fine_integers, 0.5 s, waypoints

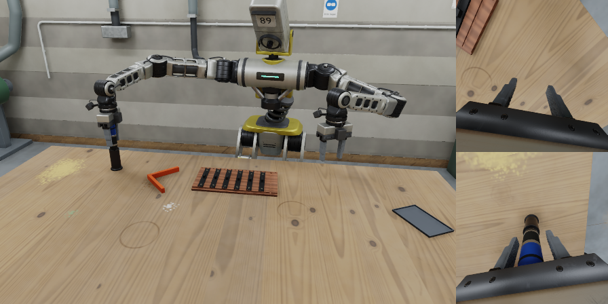R 461 -563 124, 0 1 -100, -99 -16 0, 56. L 400 271 132, 0 0 -100, -55 84 0, 60. Base. Camera 1538 199 623, -88 -24 -40, -26 97 1
46054,-56280,12416,-23837,20304,79,5574,39993,27117,13235,-8955,30091,69,6016,0,0,0

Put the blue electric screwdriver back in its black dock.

46025,-56188,15828,-23847,20302,80,5574,39988,27117,13241,-8955,30090,69,6016,4,1,2
